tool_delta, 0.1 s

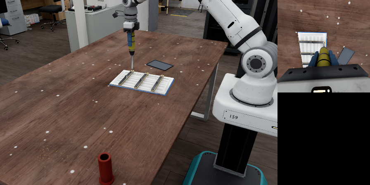R -44 415 1248, 0 100 0, 25 0 97, 34. Base. Camera 603, 0 51 86, 100 0 0

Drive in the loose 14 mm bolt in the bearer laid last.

R500503503500500500466 B500500500
